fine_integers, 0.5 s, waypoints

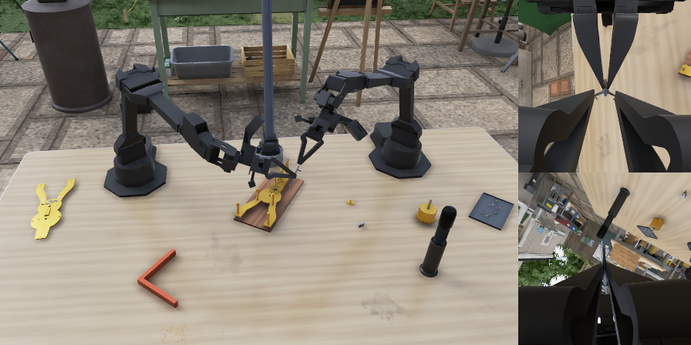R 455 -8 279, 25 94 -24, -83 8 -55, 3. L 440 18 308, 45 -47 -76, -81 14 -57, 20. Camera 1282 -183 918, -79 9 -60, 11 99 0
45462,-833,27915,-15040,10660,5029,268,43980,1850,30765,-17078,22974,-10537,1979

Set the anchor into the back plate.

45500,-875,27959,-15024,10672,5006,0,44507,1089,29871,-16982,23062,-10522,1979
